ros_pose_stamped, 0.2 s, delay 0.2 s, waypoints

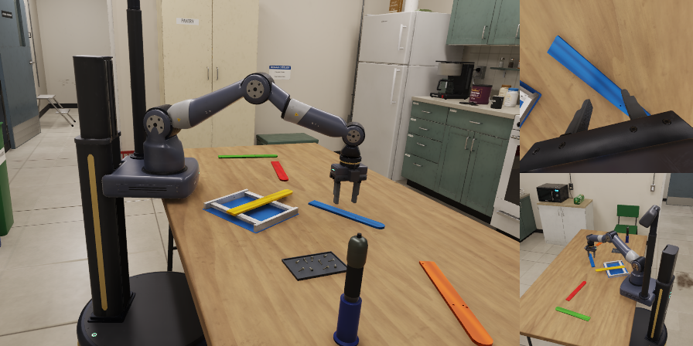R 691 -166 56, -1 0 -100, 98 22 -1, 55. Base. Camera 345 -1366 522, 5 95 -30, 100 -4 4
pose: {position: {x: 0.6911, y: -0.1661, z: 0.0565}, orientation: {x: -0.624, y: -0.782, z: 0.002, w: 0.005}}
gripper: {position: 0.0553}
base: {forward: 0.0000, left: 0.0000, turn_left: 0.000}

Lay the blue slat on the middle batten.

pose: {position: {x: 0.6971, y: -0.1663, z: 0.0485}, orientation: {x: -0.386, y: -0.922, z: 0.000, w: 0.005}}
gripper: {position: 0.0583}
base: {forward: 0.0008, left: 0.0002, turn_left: 0.000}
